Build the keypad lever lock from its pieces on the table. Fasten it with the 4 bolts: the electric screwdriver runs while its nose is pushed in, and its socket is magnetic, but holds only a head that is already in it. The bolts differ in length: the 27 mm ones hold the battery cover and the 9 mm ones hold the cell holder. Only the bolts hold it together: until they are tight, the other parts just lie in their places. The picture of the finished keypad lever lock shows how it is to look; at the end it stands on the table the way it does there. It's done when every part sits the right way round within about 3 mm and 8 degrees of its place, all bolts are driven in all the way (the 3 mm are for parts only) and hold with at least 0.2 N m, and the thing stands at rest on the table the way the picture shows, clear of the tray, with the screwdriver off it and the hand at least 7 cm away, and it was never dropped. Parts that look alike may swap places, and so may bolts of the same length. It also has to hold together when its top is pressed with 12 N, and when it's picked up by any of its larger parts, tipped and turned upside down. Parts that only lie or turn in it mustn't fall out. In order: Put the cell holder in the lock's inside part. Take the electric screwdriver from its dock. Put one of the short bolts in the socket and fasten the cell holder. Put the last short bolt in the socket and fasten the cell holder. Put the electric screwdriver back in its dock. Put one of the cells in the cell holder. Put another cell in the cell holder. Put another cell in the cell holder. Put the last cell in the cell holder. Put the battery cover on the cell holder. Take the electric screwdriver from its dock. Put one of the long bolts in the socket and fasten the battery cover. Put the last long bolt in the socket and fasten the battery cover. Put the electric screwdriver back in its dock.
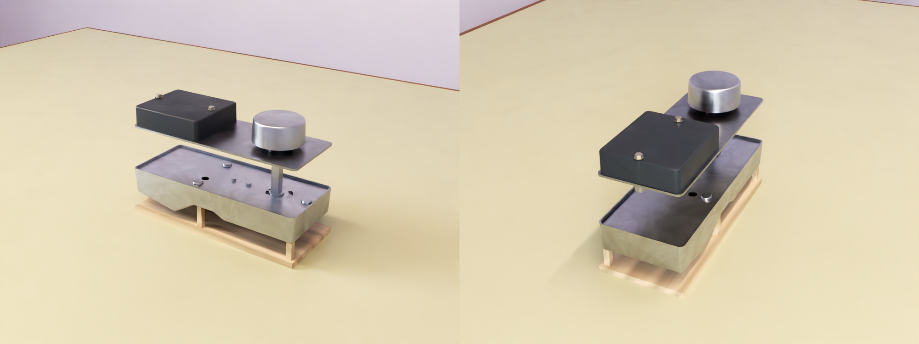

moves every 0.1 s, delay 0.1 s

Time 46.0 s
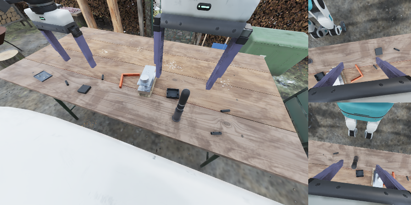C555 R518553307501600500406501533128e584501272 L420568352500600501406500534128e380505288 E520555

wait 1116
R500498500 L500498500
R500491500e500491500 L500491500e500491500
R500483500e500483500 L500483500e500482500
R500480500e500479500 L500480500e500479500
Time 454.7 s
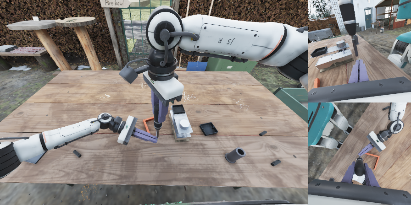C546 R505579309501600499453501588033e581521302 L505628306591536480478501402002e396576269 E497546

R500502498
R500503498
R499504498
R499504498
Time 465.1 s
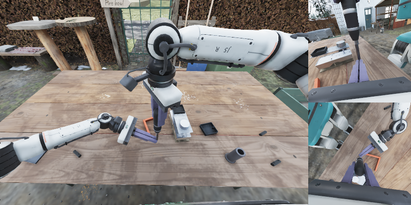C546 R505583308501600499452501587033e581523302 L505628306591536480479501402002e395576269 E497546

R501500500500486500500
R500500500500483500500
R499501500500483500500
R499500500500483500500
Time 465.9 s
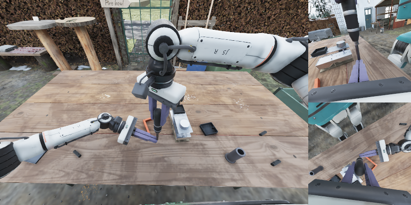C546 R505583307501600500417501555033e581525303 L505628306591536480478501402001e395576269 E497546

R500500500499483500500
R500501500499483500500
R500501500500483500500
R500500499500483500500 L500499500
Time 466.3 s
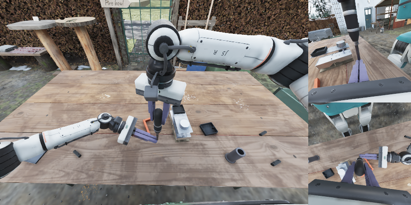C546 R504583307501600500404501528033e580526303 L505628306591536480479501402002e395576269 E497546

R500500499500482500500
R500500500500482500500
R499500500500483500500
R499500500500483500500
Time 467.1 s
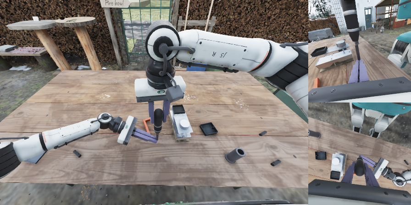C546 R504583306501600501401501485033e580528303 L505628306591536480479501402002e395576269 E497546

hold
hold
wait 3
Re498517502
hold
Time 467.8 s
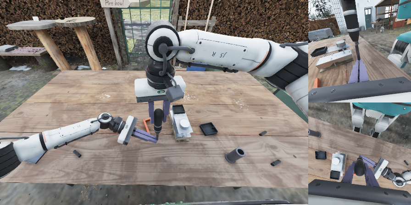C546 R504583306501600501401501485033e579531304 L505628306591537480478501402002e395576270 E497546

hold
hold
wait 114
L500499500500500499500
hold
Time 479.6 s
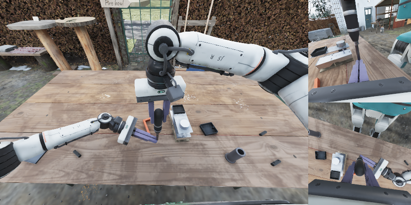C546 R504583306501600501401501485033e579532304 L505628306591536480478501402002e395576269 E497546

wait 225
L500499500500500500515
L500499500500500500512
hold
hold
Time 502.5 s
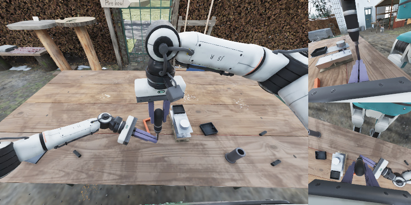C546 R504583306501600501401502485033e579532304 L505628306591536480478501402002e395576269 E497546

hold
hold
hold
hold
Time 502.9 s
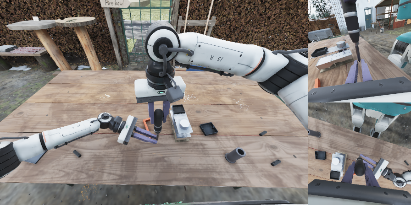C546 R504584306501600501401501485033e579532304 L505628306591536480478501402014e395576269 E497546

hold
Re501496499 L498501500
Re502492499 L496501501e498498501
L492501502
R500497500e501491499 L486500504
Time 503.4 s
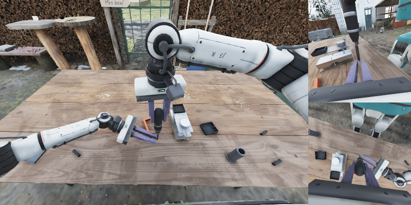C546 R503582306501600501401501484033e579529304 L502627307591536482480501402014e394575268 E497546

L478498504
L471493506498499501500
R501496502 L463492506495498503500
R503494504500501500500 L457492505491496505500
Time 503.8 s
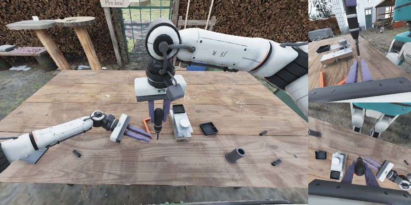C546 R504582306501600501401501485033e580528303 L492625309591537481480499402014e389571266 E497546

R506491508500503500500 L452492502484492508500e479476488
R510488512500504500500 L451494500479489511500
R513486516500505500500e511489496 L452497498476487513500
R516485518500507500500e512483494 L455500496474485513500
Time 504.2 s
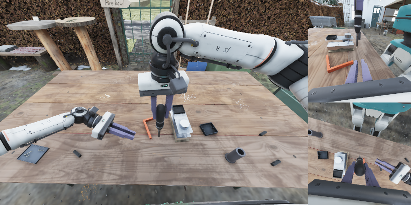C546 R508579311501600500401501490033e583526302 L471623310588545483496471404014e380561260 E497546

R517485520500508500500 L459500496474484514500
R517486520500508500500 L462500495474483514500
R517488521500508500500 L463500496474481514500
R517489521501508500500 L463501495475480513500
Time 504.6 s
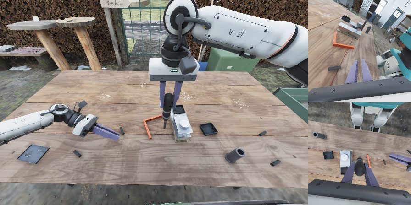C546 R516573321501600499400501504033e588522300 L451623307580558485533436431014e373553254 E497546

R518490521501509500500 L463501494476479513500
R518490521500510500500e507492495 L463501495476478513500
R518492521500509500500e506486494 L464501496477477513500
R518493522501509500500 L465501497478477512500
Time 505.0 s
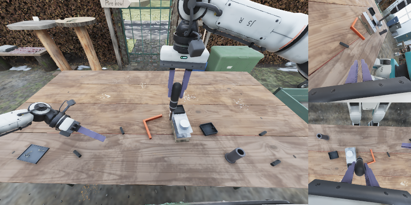C546 R524569331501600499402501518033e592519298 L435623305572568489564428473014e369547247 E497546

R518494521501508499500 L466502497479476512500
R517496521500508499500 L467503497480475512500
R516498521500508500500e502497498 L467502495480474511500
R516501519500506500500 L468501495481473511500
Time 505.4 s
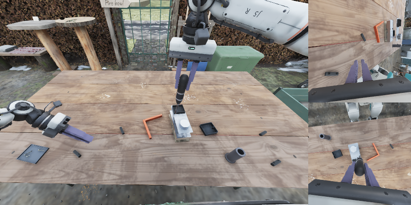C546 R532568341501600499405501530033e593517297 L420623304563577492577440523014e367543241 E497546

R515505516501505500500 L468502495483472511500
R512509513501504500500 L468503495483471511500
R507509509500503500500 L468502496484471510500
R503509504 L468501496485471510500
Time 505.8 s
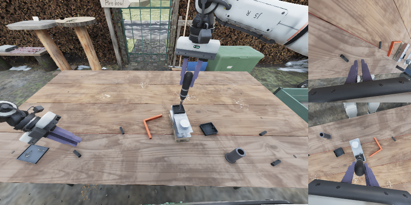C546 R537571346501600500407501536033e594519297 L408624303553585496567461563014e366540234 E497546

R500507501 L466500497486470510500
R500505500 L464500497487469509500
R499503500 L464501497489468509500
L464502496490468509500
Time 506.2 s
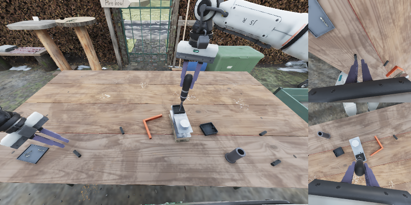C546 R537574347501600499407501536033e594520297 L392624301541591500533485593014e365539229 E497546

L464503496490468508500
R500499500 L462503496491467507500
L461503495493467507500
L459503494494467507500
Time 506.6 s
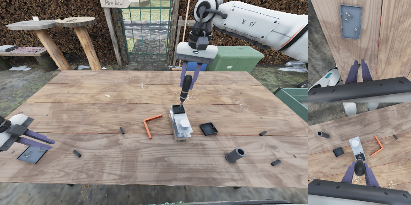C546 R537575347501600499407501536033e594520297 L373625300527596506477500597014e365538224 E497546

L456505494495467507500
L454507493496467506500
L455509494497470505500
L459512495498474505500
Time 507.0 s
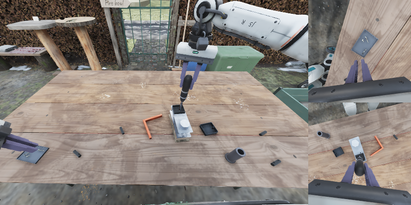C546 R537575347501600499407501536033e594520297 L353628297515598510433502575014e365538222 E497546

L469516497499480504500
L480517498500487503500
L490514499500494502500
L497511499
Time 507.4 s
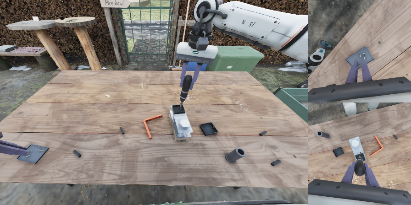C546 R537575347501600499407501536033e594520297 L343635296508599511419500558014e365539224 E497546

L501508500
L501504500500500500500
hold
hold
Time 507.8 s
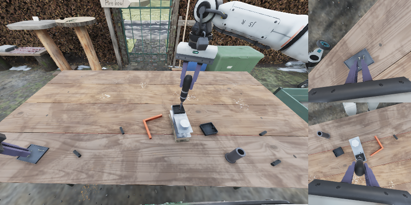C546 R537575347501600499407501536033e594520297 L343637296508599511419500558014e365540225 E497546

hold
hold
hold
hold
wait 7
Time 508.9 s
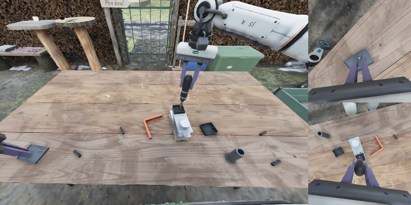C546 R537575347501600499407501536033e594520297 L343637296508599511419500558014e365539225 E497546

hold
hold
hold
hold
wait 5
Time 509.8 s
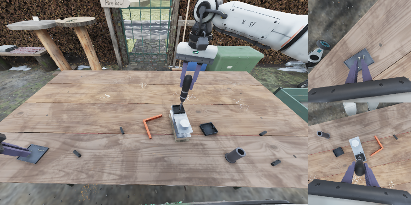C546 R537575347501600499407501536033e594520297 L343637296508599511419500558014e365539225 E497546

hold
hold
hold
hold
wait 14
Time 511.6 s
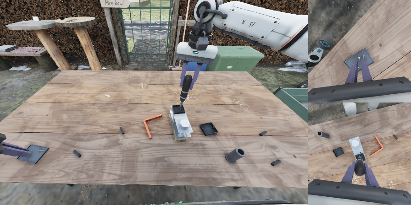C546 R537575347501600499407501536033e594520297 L343637296508599511419500558014e365539225 E497546

hold
hold
hold
hold
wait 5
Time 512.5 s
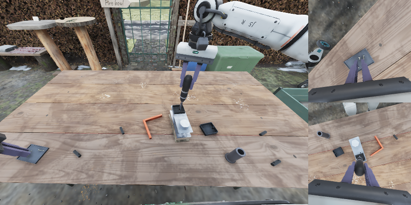C546 R537575347501600499407501536033e594520297 L343637296508599511419500558014e365539225 E497546

hold
hold
hold
hold
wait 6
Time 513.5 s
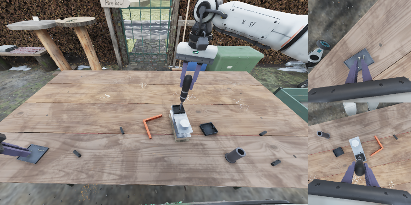C546 R537575347501600499407501536033e594520297 L343637296508599511419500558014e365539225 E497546

hold
hold
hold
hold
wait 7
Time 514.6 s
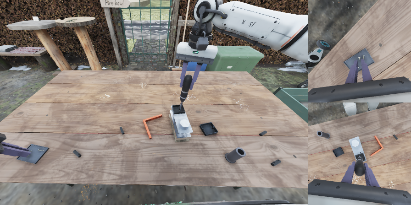C546 R537575347501600499407501536033e594520297 L343637296508599511419500558014e365539225 E497546

hold
hold
hold
hold
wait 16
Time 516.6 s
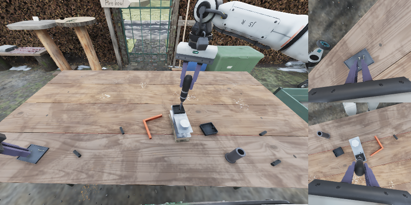C546 R537575347501600499407501536033e594520297 L343637296508599511419500558014e365539225 E497546

hold
hold
hold
hold
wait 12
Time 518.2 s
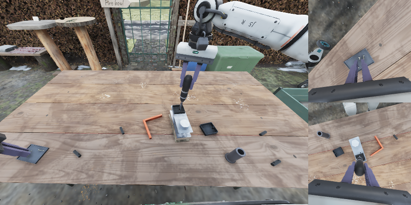C546 R537575347501600499407501536033e594520297 L343637296508599511419500558014e365539225 E497546

hold
hold
hold
hold
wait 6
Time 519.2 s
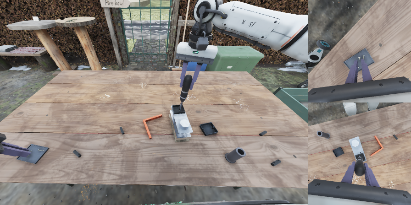C546 R537575347501600499407501536033e594520297 L343637296508599511419500558014e365539225 E497546

hold
hold
hold
hold
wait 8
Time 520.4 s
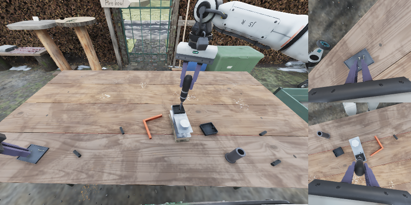C546 R537575347501600499407501536033e594520297 L343637296508599511419500558014e365539225 E497546

hold
hold
hold
hold
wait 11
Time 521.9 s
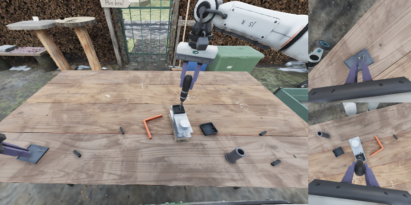C546 R537575347501600499407501536033e594520297 L343637296508599511419500558014e365539225 E497546

hold
hold
hold
hold
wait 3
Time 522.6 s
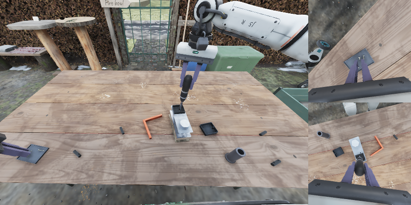C546 R537575347501600499407501536033e594520297 L343637296508599511419500558014e365539225 E497546

hold
hold
hold
hold
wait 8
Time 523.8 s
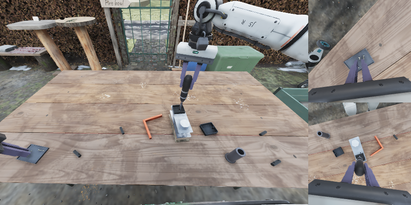C546 R537575347501600499407501536033e594520297 L343637296508599511419500558014e365539225 E497546

hold
hold
hold
hold
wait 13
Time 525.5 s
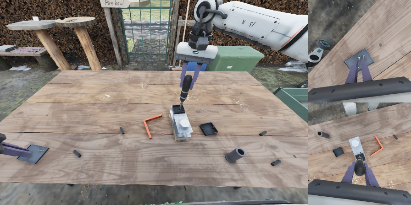C546 R537575347501600499407501536033e594520297 L343637296508599511419500558014e365539225 E497546

hold
hold
hold
hold
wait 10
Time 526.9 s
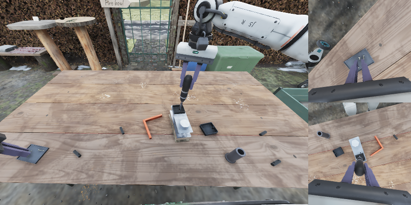C546 R537575347501600499407501536033e594520297 L343637296508599511419500558014e365539225 E497546

hold
hold
hold
hold
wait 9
